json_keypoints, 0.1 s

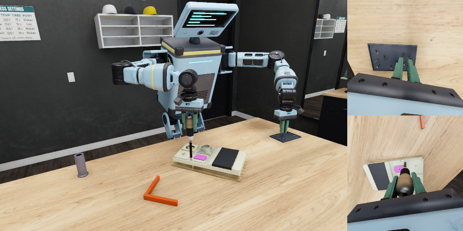R 491 -299 970, 0 1 -100, -75 -66 -1, 34. L 511 314 816, 3 -3 -100, -26 -96 2, 12. Base. Camera 1203 -731 1294, -85 42 -31, 46 89 -5
{"right": {"points": [490.3, -299.6, 1089.8, 511.1, -280.9, 969.9, 470.4, -316.9, 969.6]}, "left": {"points": [507.8, 317.9, 936.1, 507.0, 298.7, 816.6, 515.5, 329.9, 815.9]}, "base": [0.0, 0.0, 0.000]}

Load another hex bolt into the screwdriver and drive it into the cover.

{"right": {"points": [490.6, -299.9, 1090.2, 498.4, -292.6, 970.3, 483.4, -305.9, 970.2]}, "left": {"points": [508.0, 322.8, 914.5, 503.9, 306.4, 794.6, 511.6, 337.8, 794.4]}, "base": [0.0, -0.1, 0.000]}
